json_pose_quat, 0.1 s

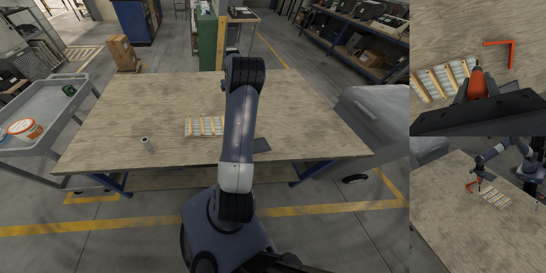R 549 -300 177, -8 -10 -99, -31 -94 12, 34. Base. Camera 8 122 688, 55 -25 -80, -42 -91 0
{"arm": {"position": [0.549, -0.300, 0.177], "rotation": [0.055, 0.985, -0.158, -0.032], "gripper": 0.034}, "base": [0.000, 0.000, 0.000]}

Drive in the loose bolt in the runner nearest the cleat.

{"arm": {"position": [0.561, -0.279, 0.169], "rotation": [0.122, 0.978, -0.157, -0.065], "gripper": 0.024}}
